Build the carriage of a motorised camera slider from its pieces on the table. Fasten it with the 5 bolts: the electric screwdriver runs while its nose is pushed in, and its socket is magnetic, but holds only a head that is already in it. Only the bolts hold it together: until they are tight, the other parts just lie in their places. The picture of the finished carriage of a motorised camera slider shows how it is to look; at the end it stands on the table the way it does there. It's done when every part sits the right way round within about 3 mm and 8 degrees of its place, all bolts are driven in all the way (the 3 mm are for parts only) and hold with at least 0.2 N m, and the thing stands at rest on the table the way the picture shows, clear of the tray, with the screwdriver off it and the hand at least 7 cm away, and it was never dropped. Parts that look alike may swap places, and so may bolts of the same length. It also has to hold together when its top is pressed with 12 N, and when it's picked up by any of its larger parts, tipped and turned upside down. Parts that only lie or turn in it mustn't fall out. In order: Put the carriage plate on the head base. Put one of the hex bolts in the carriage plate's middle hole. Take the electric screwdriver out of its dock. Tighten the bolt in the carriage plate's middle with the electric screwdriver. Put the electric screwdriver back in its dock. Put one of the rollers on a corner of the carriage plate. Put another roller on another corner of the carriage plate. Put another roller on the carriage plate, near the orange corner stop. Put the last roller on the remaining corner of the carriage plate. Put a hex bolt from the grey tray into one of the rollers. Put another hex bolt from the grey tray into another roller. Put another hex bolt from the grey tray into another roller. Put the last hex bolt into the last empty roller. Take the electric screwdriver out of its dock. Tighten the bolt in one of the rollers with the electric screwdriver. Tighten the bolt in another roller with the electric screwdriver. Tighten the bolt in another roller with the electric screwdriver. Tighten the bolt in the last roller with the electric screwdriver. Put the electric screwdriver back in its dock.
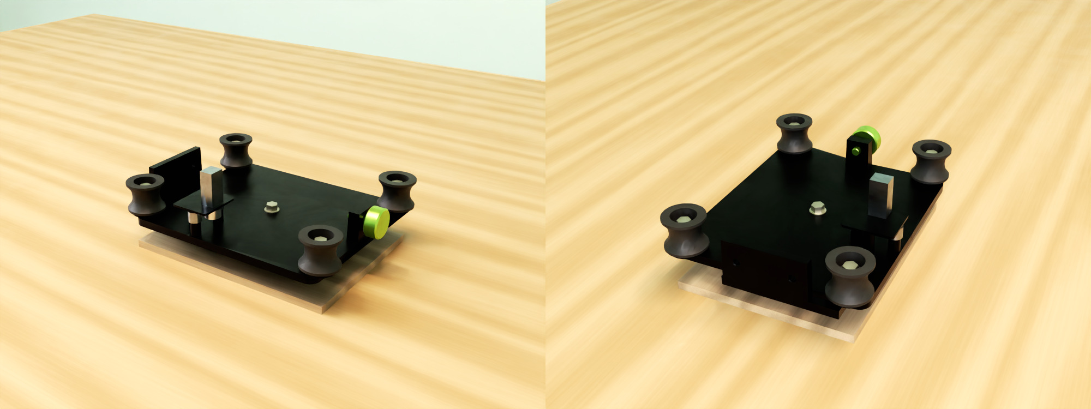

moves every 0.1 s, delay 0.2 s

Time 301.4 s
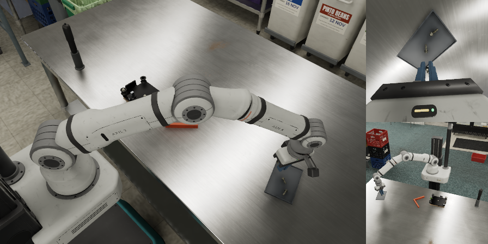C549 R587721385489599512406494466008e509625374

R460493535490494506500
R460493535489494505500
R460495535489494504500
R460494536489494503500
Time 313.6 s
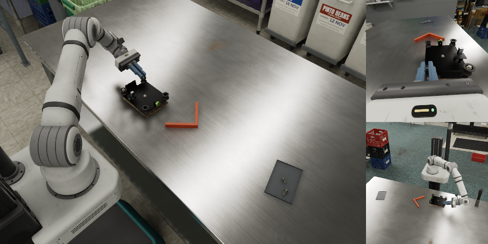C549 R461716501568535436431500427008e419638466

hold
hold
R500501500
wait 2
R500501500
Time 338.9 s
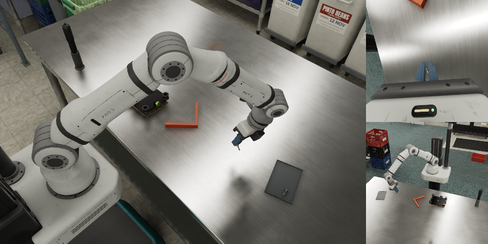C549 R547713406462592509577526559008e495604385

R452493526510494511500
R453493527511495511500
R454492527511495511500
R453492527511495511500
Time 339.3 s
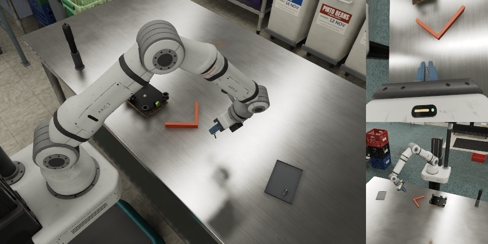C549 R525710419446582518565527570008e490599390

R453492528511496510500
R453492528512497510500
R453493526512497509500
R452494526511498509500
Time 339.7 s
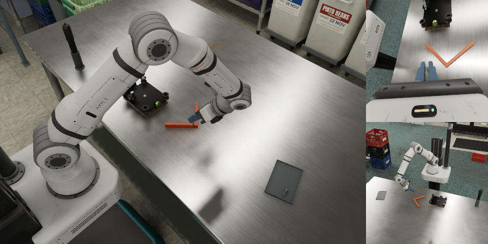C549 R508707430435571526558525578008e487597393

R452494526511498509500
R452493526512499508500
R452492526512499508500
R453493527512500508500
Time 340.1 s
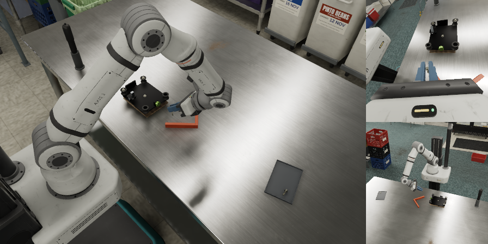C549 R486704443425556535552517584008e481594400

R455497528512500507500
R466508521511501506500
R479519511509501506500
R491522504506501504500
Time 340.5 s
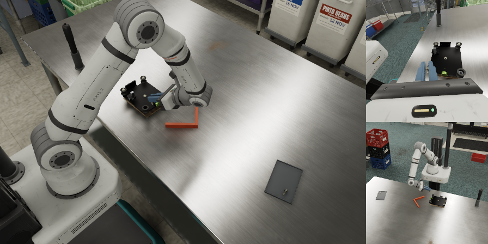C549 R470701453421544542550508586008e478594405

R497518502503501502500
R499509501
hold
hold
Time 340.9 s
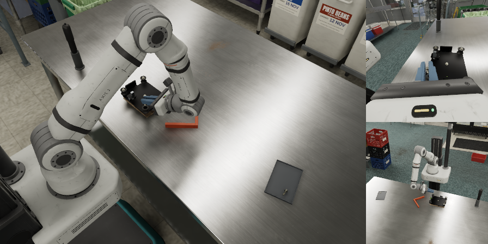C549 R464709456419535547551503586008e484602411

R500500500
hold
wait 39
R499502499
R499504499499500499500
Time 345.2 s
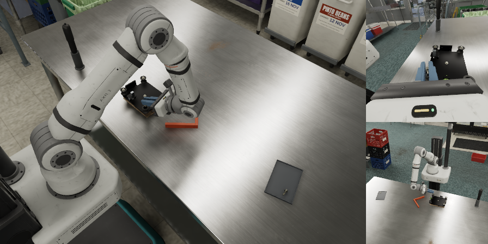C549 R464710456419535547551503586008e484602411

R499505500
R499505500
R500505500
R500505500
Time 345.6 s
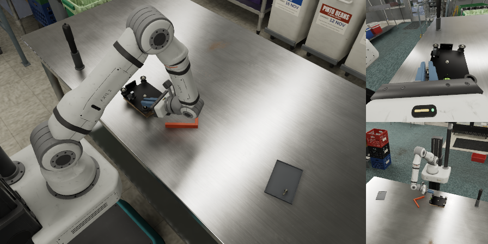C549 R464711456419536547551503586008e484603411

R500504500
R500503500
R500502499
hold
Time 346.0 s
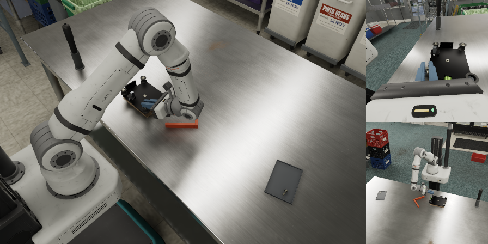C549 R464713456419536547551503586008e485604412

R500501500
R501501501
R500501501
R499501501
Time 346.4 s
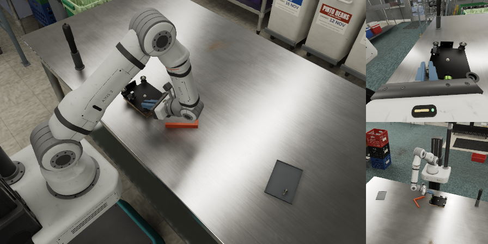C549 R464714456419536547551503586008e485605412

R498500500
hold
R499499499
R500500498
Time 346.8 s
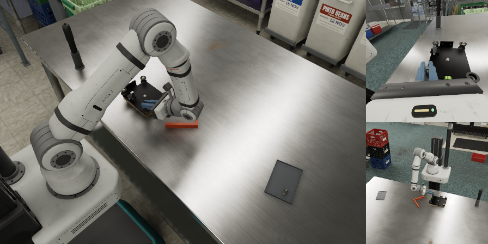C549 R464714456419536547551503586008e485605412

hold
R501500499
R501500501
hold
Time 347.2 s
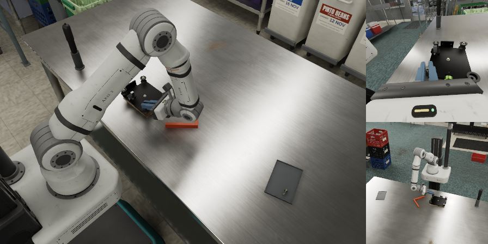C549 R464714456419536547551503586008e485605412

R500500501
hold
R500501500
R500502500
R500503501
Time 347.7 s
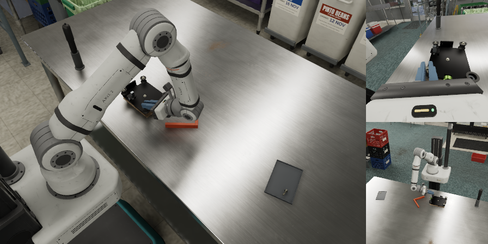C549 R464714456419536547551503586008e485605412

R500503501
R500503500
R500502499
R500501499
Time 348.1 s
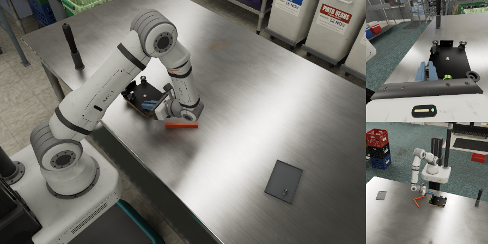C549 R464716457419536547551503586008e486607413

R500501499
R500502500
hold
R499502500
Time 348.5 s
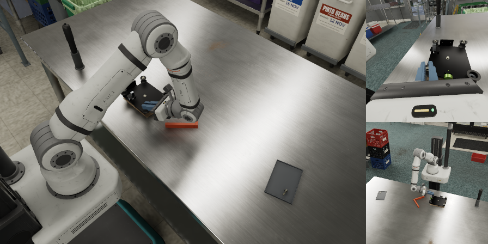C549 R464716456419536547551503586008e486607413

R500500500
hold
hold
hold
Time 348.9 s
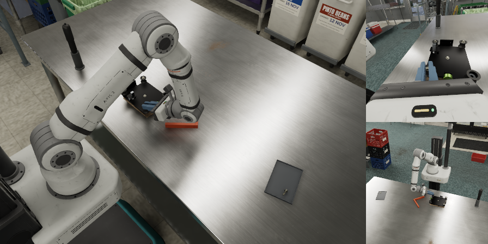C549 R464716456419536547551503586008e486607413

hold
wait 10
R500501499
R499501499
hold
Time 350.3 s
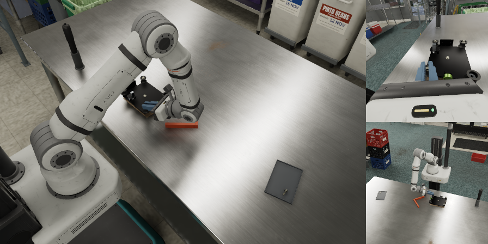C549 R464716456419536547551503586008e486607413

R498501499
hold
hold
hold
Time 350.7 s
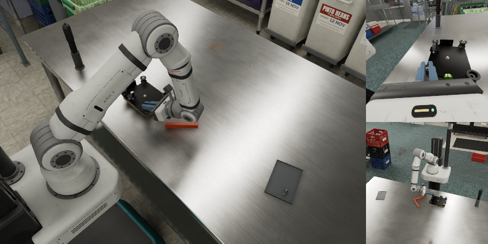C549 R464716456420536547552502586008e486607413

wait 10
R499501500
R500500500
hold
hold
hold
hold
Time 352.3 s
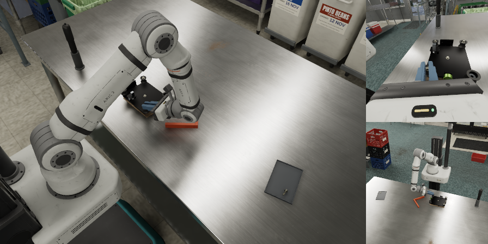C549 R464716456419536547551503586008e486607413

hold
hold
hold
hold
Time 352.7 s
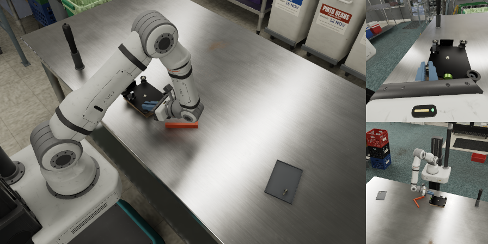C549 R464716456419536547551503586008e486607413

R500500500500500500515
R500500500500500500503
hold
hold
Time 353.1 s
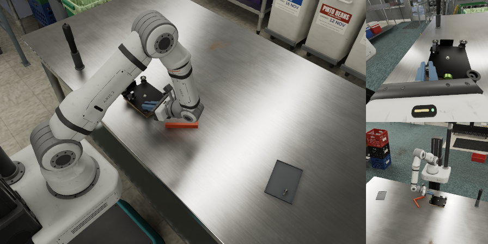C549 R464716456419536547551503586008e486607413

R500499500
R500498500
R499497499500500500507
hold
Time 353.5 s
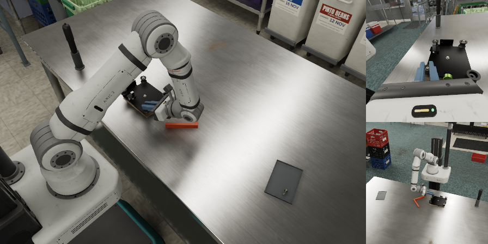C549 R464716457419536547551503586011e486607413

R500499500
R500499500
hold
hold
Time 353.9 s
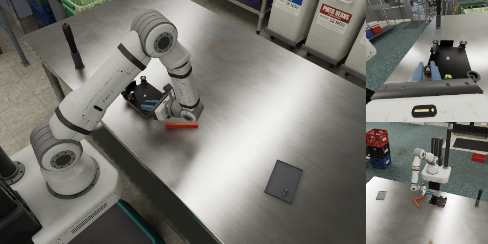C549 R464715456419536547551503586018e486606412

hold
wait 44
R500499500500500500496
R500491500499500500500
R502481498496500500500
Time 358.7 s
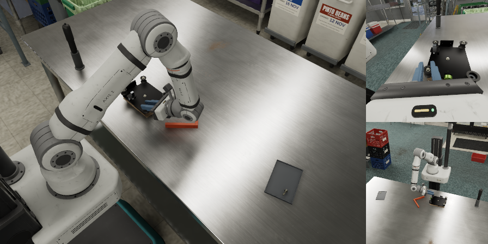C549 R464715456419536547551503586018e486606412

R513477491491501499500
R528479481486503499500
R540489474484504499500
R544498470483504499500
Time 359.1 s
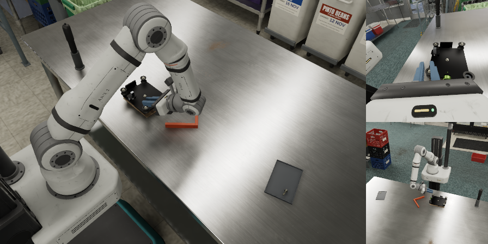C549 R470707452421542544553513584014e482598407

R545504469484505499500
R545505469484506498500
R546505469484506497500
R546504470483506497500
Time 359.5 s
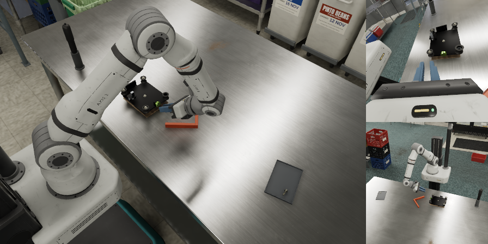C549 R486707441424551539558529576014e485598400

R546504470483507496500
R547505469483508496500
R547504469484509495500
R547504469484510495500
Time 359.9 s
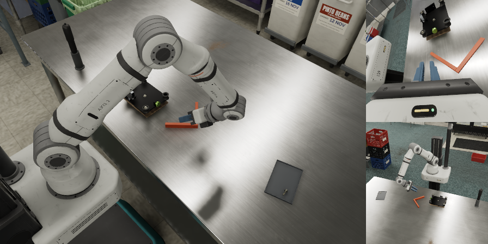C549 R507709426431564532568544558014e490600390

R546504470483511495500
R546505471483511495500
R546506471484512494500
R545505469484513493500
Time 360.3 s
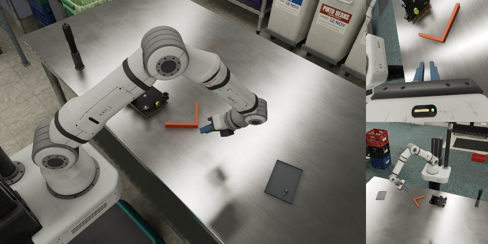C549 R524710415438574526577551539014e494602386

R545505468484514493500
R545505468484514493500
R546505468484514492500
R547504468485515492500
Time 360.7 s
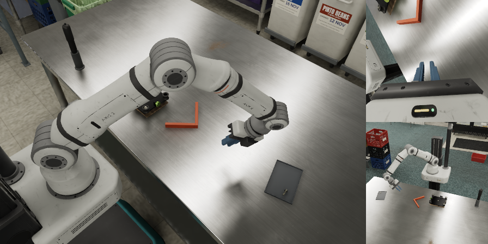C549 R545712400451585518587549508014e499608379

R547504469485516492500
R547505470485517491500
R547505471486517490500
R547505470486518490500
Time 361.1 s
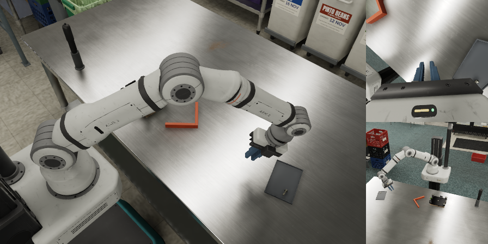C549 R562713388462592509590540481014e503613376

R547505470486518490500
R546506471487519489500
R539514475487519488500
R530523480487519488500
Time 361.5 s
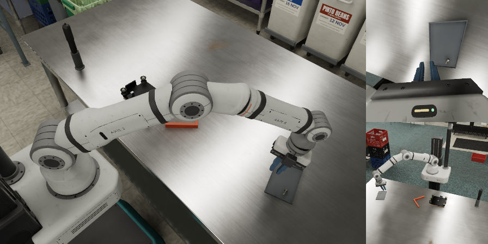C549 R581715375475597499585521452014e508623373

R518526489491514491500
R508522496495508495500
R501514500
hold
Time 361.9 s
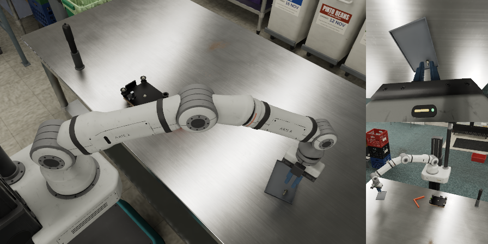C549 R592724367487598488572501431014e512634372

hold
hold
hold
hold
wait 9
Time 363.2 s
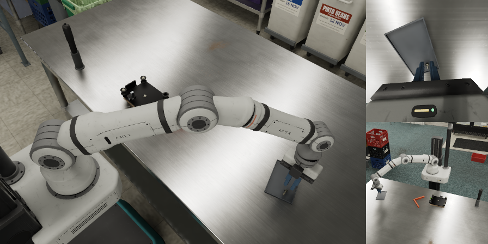C549 R592726368488598487572500431014e512634372

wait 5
R500502500500501500500
R500504499
R500505500500501500500
R500505500500501500500
R500505501
R500505500
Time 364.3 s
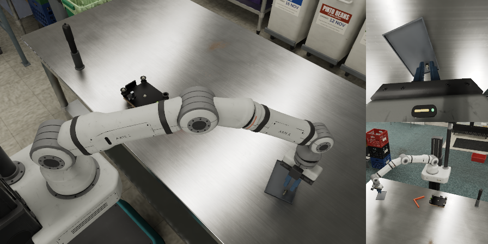C549 R592727368487598488571500430014e513635372

R500504500
R500504500
R500504500
R500503500
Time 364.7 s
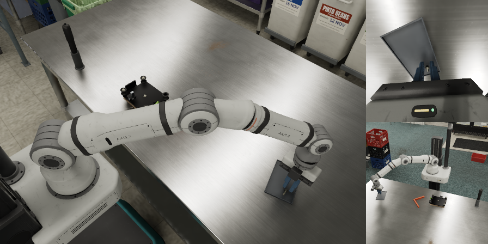C549 R592730368487598488571500429014e513637372

R500502500
hold
R500501501
hold
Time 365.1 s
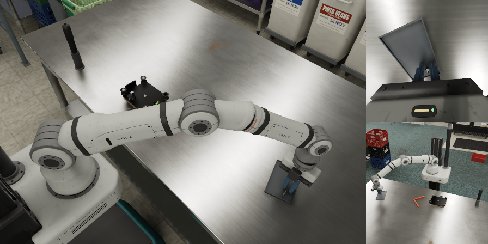C549 R592731368487598488571500429014e513638372

R500500500
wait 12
R499500499
hold
hold
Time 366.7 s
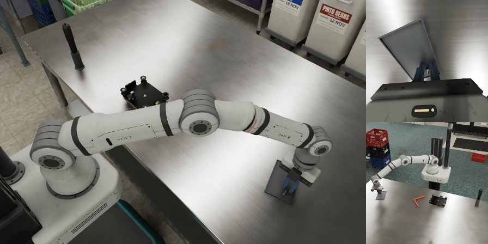C549 R592731368487598488571500429014e513638372

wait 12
R499500500500501500486
hold
hold
hold
